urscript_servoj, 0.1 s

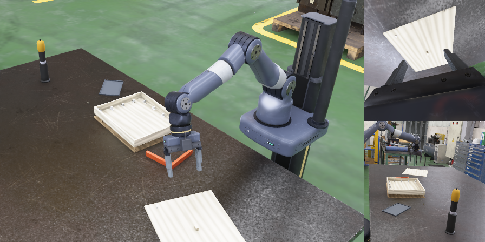R joints -2 55 47 22 70 108, 695 104 149, 13 35 -93, -93 37 0, 90. Torso joints 430. Base. Camera 1520 893 1062, -60 -59 -54, -73 68 5
servoj([-0.0412, 0.9638, 0.8201, 0.3780, 1.2215, 1.8834])
rq_move(46)
set_torso([0.430])
set_base([0.000, 0.000, 0.0000])

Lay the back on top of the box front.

servoj([-0.0437, 0.9664, 0.8178, 0.3770, 1.2213, 1.8864])
rq_move(138)
